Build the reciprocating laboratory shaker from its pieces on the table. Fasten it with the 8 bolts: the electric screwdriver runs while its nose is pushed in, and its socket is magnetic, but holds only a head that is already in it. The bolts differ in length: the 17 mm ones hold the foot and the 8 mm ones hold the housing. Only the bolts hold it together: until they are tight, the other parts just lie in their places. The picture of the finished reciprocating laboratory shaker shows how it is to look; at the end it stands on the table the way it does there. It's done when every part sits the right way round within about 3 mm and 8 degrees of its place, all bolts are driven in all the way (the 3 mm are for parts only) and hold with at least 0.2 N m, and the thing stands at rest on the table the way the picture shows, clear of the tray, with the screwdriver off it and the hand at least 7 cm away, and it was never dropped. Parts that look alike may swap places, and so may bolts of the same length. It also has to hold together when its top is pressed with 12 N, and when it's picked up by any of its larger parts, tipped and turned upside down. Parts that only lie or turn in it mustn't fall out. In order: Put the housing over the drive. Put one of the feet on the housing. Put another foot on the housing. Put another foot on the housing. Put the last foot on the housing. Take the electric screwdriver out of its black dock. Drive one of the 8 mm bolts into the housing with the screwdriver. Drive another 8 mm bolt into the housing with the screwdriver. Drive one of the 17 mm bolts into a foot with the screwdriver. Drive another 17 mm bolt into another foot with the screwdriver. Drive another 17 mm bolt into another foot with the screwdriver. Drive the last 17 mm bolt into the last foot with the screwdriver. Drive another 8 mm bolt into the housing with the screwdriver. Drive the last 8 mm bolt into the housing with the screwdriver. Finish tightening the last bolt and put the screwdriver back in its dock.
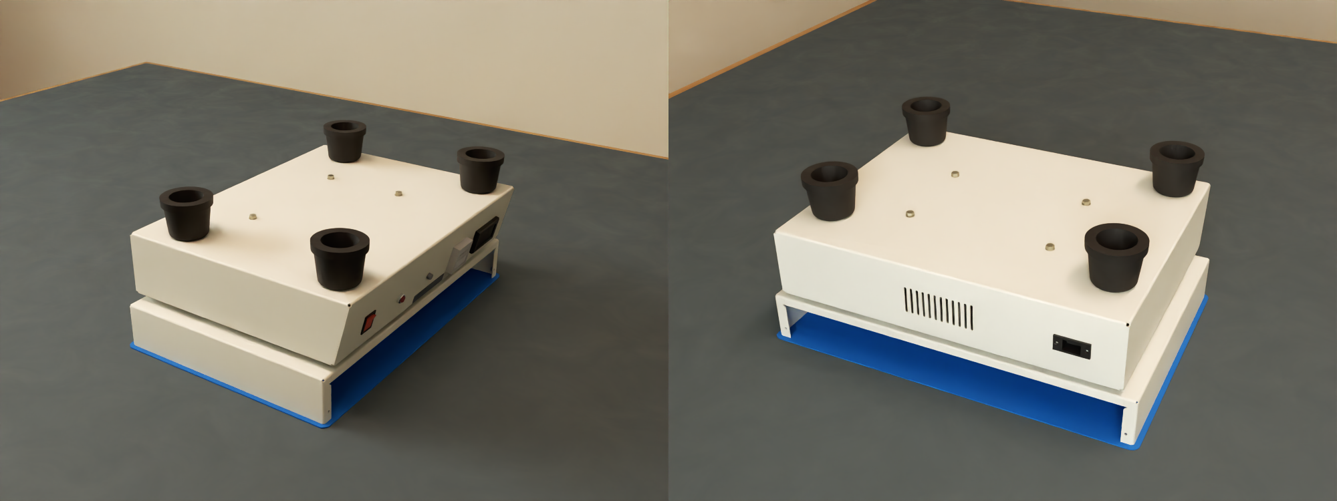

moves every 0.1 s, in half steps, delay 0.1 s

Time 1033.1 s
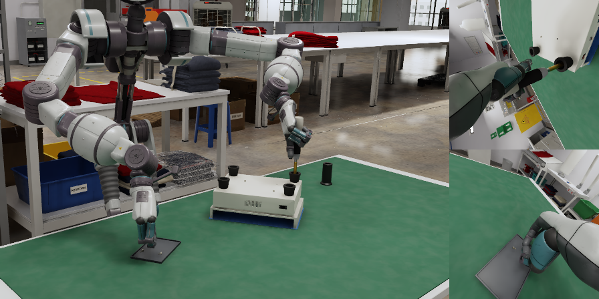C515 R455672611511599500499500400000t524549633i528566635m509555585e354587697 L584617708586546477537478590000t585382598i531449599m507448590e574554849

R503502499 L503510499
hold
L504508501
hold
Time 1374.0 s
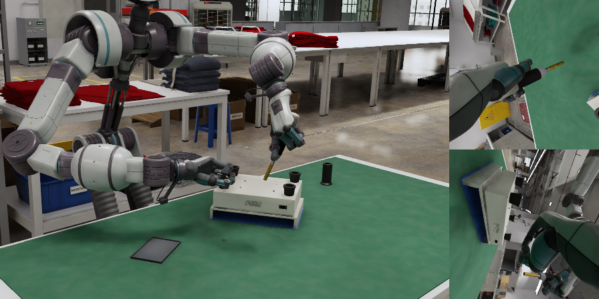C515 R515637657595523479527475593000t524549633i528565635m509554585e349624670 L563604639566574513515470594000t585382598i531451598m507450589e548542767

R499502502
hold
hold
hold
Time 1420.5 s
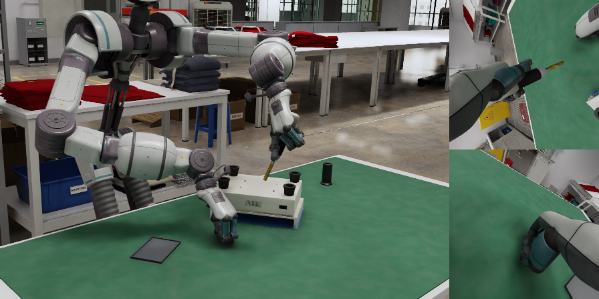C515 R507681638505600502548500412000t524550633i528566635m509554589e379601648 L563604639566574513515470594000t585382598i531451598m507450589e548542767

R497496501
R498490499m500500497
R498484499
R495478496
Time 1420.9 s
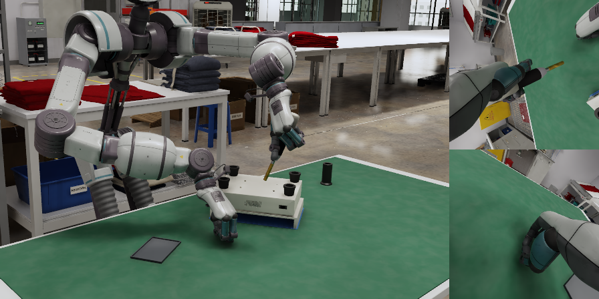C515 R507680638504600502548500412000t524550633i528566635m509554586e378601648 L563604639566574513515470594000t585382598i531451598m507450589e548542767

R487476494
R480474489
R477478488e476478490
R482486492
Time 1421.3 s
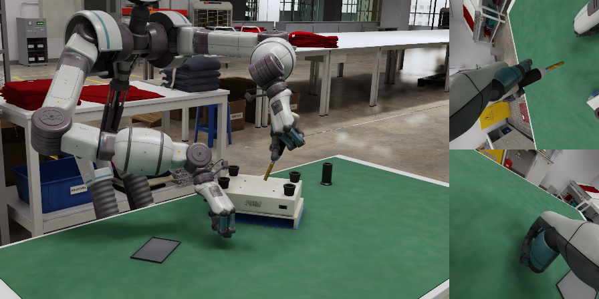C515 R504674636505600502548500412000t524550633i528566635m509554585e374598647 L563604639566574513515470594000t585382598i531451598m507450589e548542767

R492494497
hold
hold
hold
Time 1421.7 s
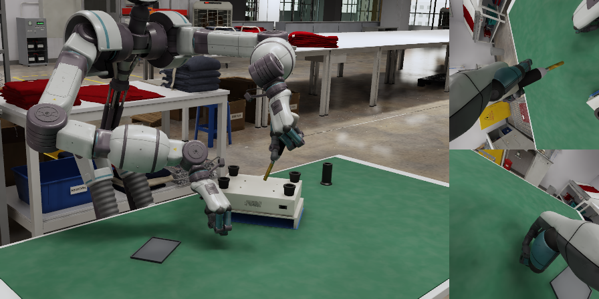C515 R503674636504600502548500412000t524550633i528566635m509554585e373597646 L563604639566574513515470594000t585382598i531451598m507450589e548542767

hold
hold
hold
R500500500
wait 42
L498498499
R500494500498498499500 L494500494499504502500
R501486503496496499500 L488504485499510502500
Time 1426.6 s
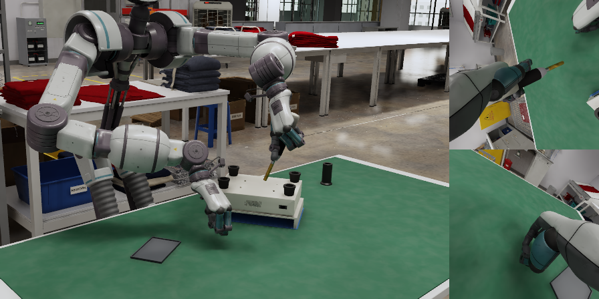C515 R503673636505600502549499413000t524550633i528566635m509554585e373596646 L562604638566574512517470594000t585382598i531451598m507450589e548542767

R503480505492492499500i500498499 L479512470499518502500
R502476507485488499500 L469518456499524502500
R503478510479482499500 L459524442497530501500
R502480511475478500500 L454526436497534501500e472520465
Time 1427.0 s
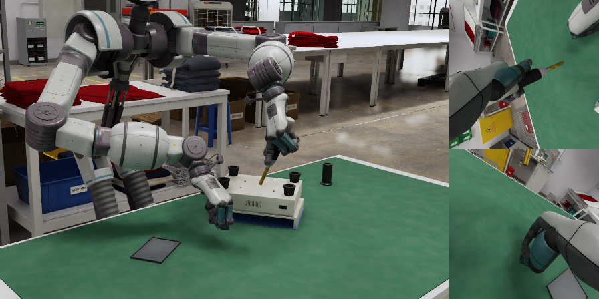C515 R503668637506599491557489419000t524550633i528566635m509554585e372595646 L556609628567574500533470589000t585382598i531451598m507450589e545546762

R502484513473474499500 L454526431497536501500
R502484511471472499500 L456524430497536503500
R502490513471472499500 L458526437497534503500
R504488512469474498500 L463520447497530503500
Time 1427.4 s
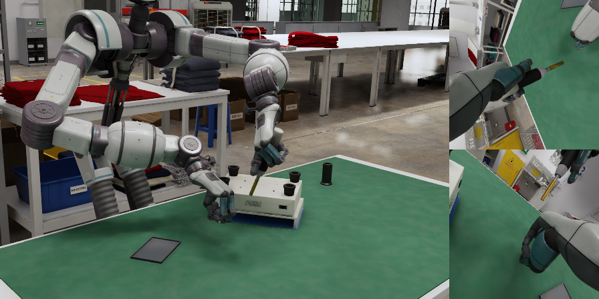C515 R504666639509596474570476433000t524550633i528566635m509554585e369594646 L548614615565574485552471581000t585382598i531451598m507450589e538552754

R502486511469474498500e487494496 L473512461497522501500
R502488513471474499500 L481506475497514501500e485506482
R502486511471474499500 L491502489
R504486512471472499500
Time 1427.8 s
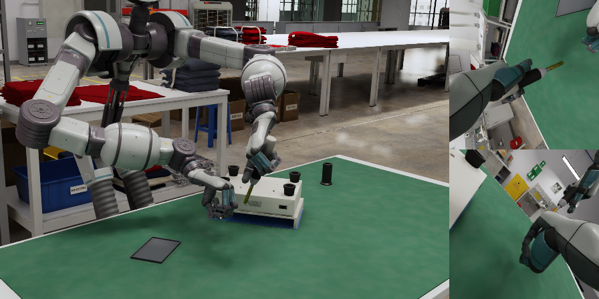C515 R505662640516589457580462453000t524550633i528566635m509554585e367593645 L544615608563574477560472575000t585382598i531451598m507450589e534553750

R501492511471472499500 L499500502
R501492511471474499500
R499490510471474499500
R501490511471472499500 L499498502
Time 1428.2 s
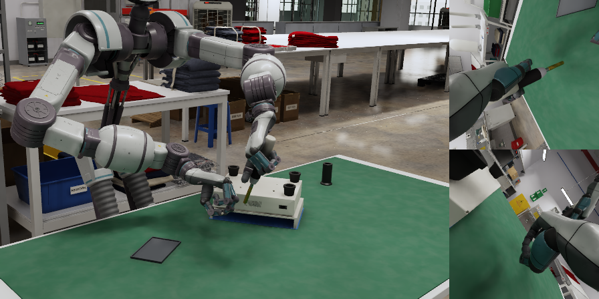C515 R506660642526578443586455478000t524550633i528566635m509554585e363593645 L544616609563574476560473575000t585382598i531451598m507450589e534554750

R501488509471472499500
R501488509471474499500e482490498
R499490508471474499500
R499490508469472498500
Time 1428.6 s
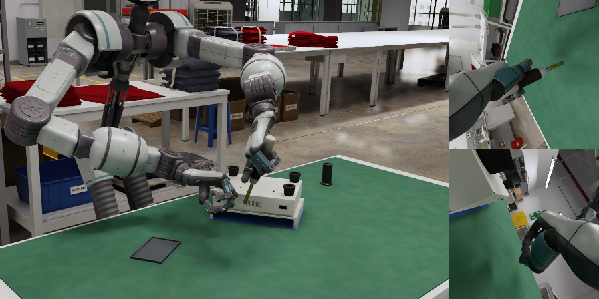C515 R507656643540563433588452508000t524550633i528566635m509554585e359591645 L544616609563574476560473575000t585382598i531451598m507450589e534554750

R499490508471472499500
R500490506471472499500 L500498500502500501500
R502490507471474499500e485490499
R502490507471474499500
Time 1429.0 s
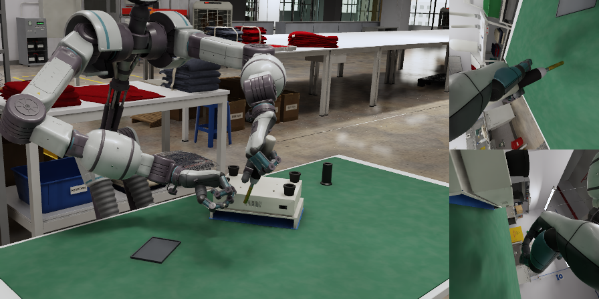C515 R507654645554548431583456534000t524550633i528566635m509554585e355590645 L544616609563574477560472575000t585382598i531451598m507450589e534554750

R503488505471472499500
R501492504471472499500
R501490504471472499500 L497498501
R501488504471474499500
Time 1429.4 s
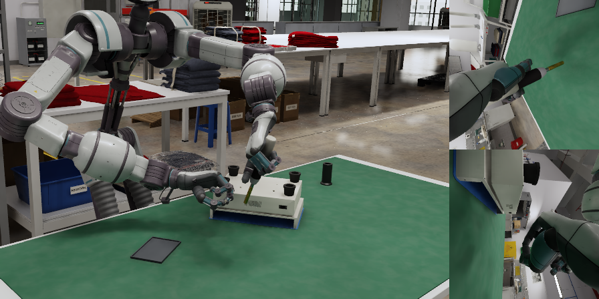C515 R508651646567533434574465558000t524550633i528566635m509554585e353588646 L544616609563574477560472575000t585382598i531451598m507450589e534554750

R501488503473476499500e494484494
R501490503477478499500
R501494503484484499500
R502494501490490499500
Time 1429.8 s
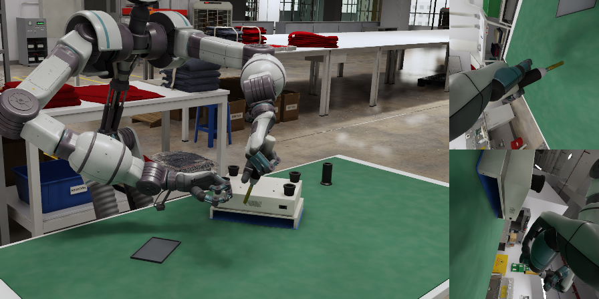C515 R509649647576523439566474571000t524550633i528565635m509554585e352586645 L544616609563574477560472575000t585382598i531451598m507450589e534554750

hold
hold
hold
hold
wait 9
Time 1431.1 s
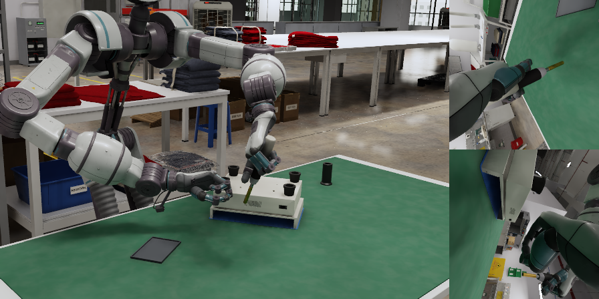C515 R509649647577522440564475573000t524550633i528565635m509554585e352585644 L544616609563574477560472575000t585382598i531451598m507450589e534554750

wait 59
R501500498
R503500492 L498498499499504502500
R507500485 L499498497499508504500
R513500473 L497500495498514506500
R519500462 L496500492496518507500
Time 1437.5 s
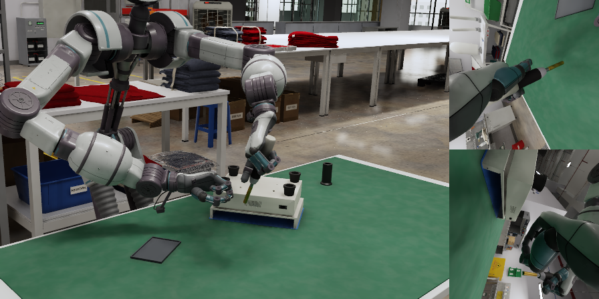C515 R511649643577522440564475573000t524550633i528565635m509554585e353586644 L544616608560575472566474571000t585382598i531451598m507450589e534555751

R521500450 L491500490496524507500
R523502444 L491498489496526507500
R524502441 L491498489495526509500
R526502443 L494502492496522507500
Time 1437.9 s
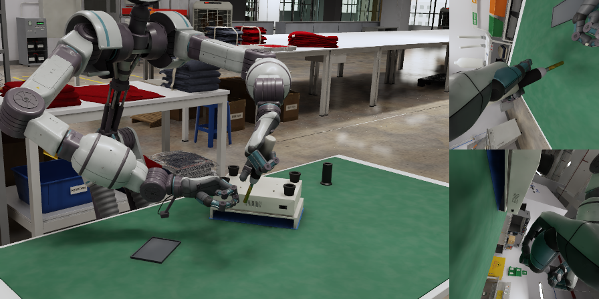C515 R515649633577522440564475573000t524550633i528565635m509554585e358585643 L542616605551576461577479560000t585382598i531451598m507450589e534560751

R524500449e533488490 L496500492496514505500
R520500458 L497500495499508504500
R515500467 L496498499499504502500
R509502480
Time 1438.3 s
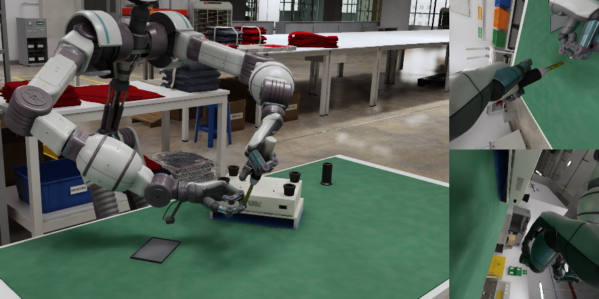C515 R520649624577522440564475573000t524550633i528565635m509554585e364583641 L541617604547576455582482555000t585382598i531451598m507450589e533562751

R503500491
hold
R500500500
hold
hold
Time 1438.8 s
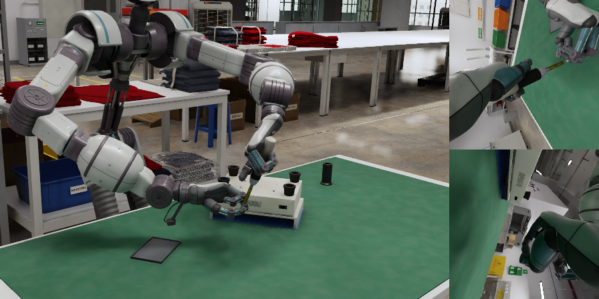C515 R520650623577522440564475573000t524550633i528565635m509554585e364583641 L541617604547576455582482555000t585382598i531451598m507450589e534563751

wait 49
L501500503
L503506505502496501500
L504512508502492501500
L501514509501490503500
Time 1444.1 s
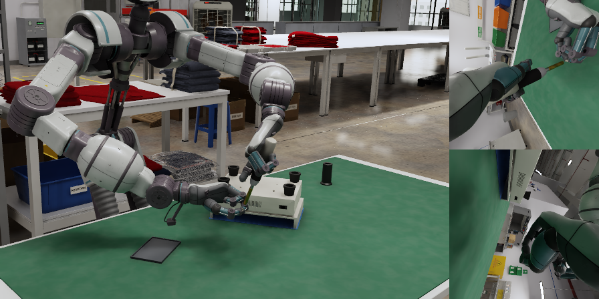C515 R520650623577522440564475573000t524550633i528565635m509554585e364583641 L542618605548576457580482557000t585382598i531451598m507450589e534563752

L499512508501492503500e508498507
L498510506
L499508504
L497504501500500500500
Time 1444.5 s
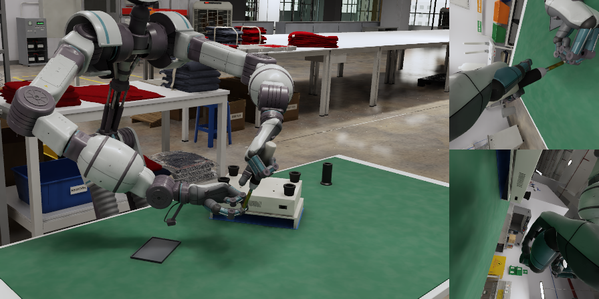C515 R520650623577522440564475573000t524550633i528565635m509554585e364583641 L542621606549577459578482560000t585382598i531451598m507450589e535563753

R500498500 L497502501
L496502505498500499500
L495498509499496497500
L494494513498490493500
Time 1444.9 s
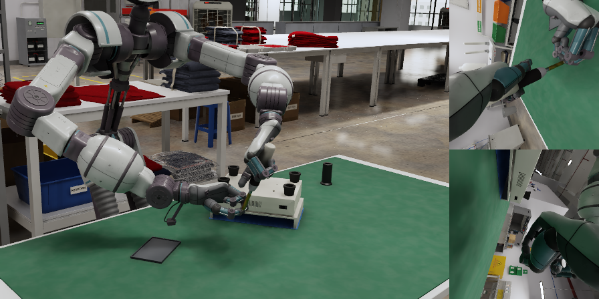C515 R520650623577522440564475573000t524549633i528565635m509554585e364583641 L541621607551575459577481562000t585382598i531451598m507450589e536563754

L492490512497492490500
L482488509492508491500
L477488507488522492500
L475486506484528492500e523510533
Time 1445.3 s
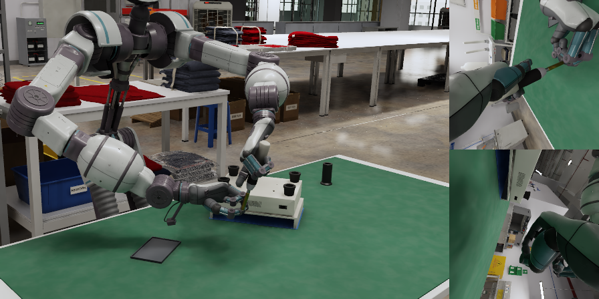C515 R520649623577522440564475573000t524550633i528566635m509554585e364583641 L538619608554569452578480559000t584382598i531451598m507450589e540563758

L475486511485520489500
L482486517490500486500
L486492516493488489500
R498500499 L495496509496490494500
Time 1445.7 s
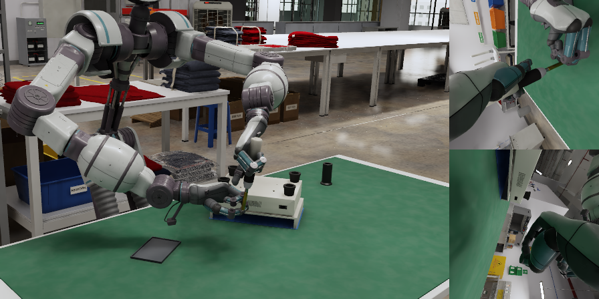C515 R520649623577522440564475573000t524549633i528565635m509554585e364583641 L535616610559558444578478559000t585382598i531452598m507450589e544562763

L497498503
L499496502
L497492501500500500500
L497488503
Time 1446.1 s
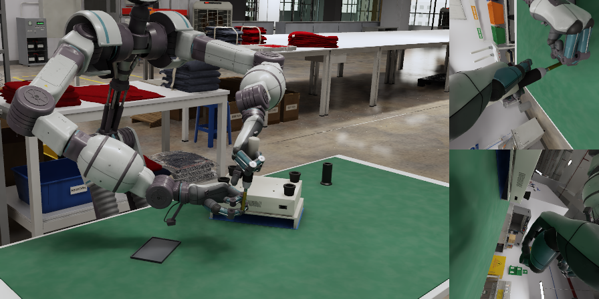C515 R520650623577522440564475573000t524549633i528565635m509554585e364583641 L535616610560558444577477559000t585382598i531451598m507450589e544562764

L494484504499500497500
L496482505
L497482503
L502476501
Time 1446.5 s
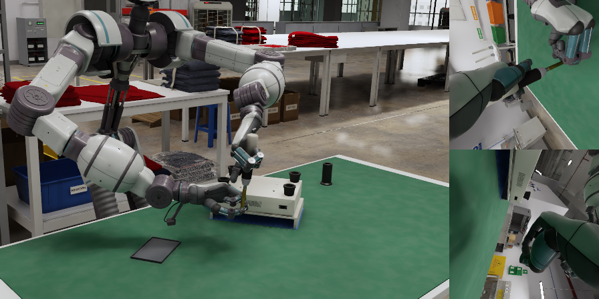C515 R520650623577522440564475573000t524550633i528565634m509554585e364583641 L534613611561556444577477560000t585382598i531451598m507450589e545561764

L503472499500500500500
L503474499
L500482500
hold
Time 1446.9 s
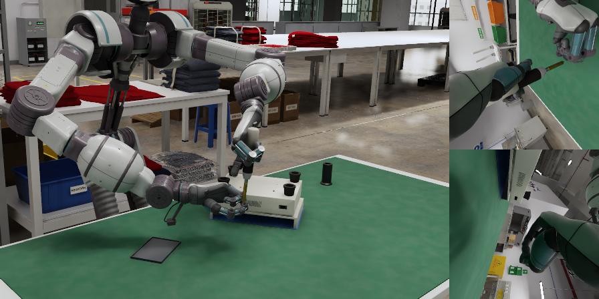C515 R520650623577522440564475573000t524550633i528565634m509554585e364583641 L534608611561555443577476560000t585382598i531451598m507450589e545559764

hold
hold
hold
hold
hold
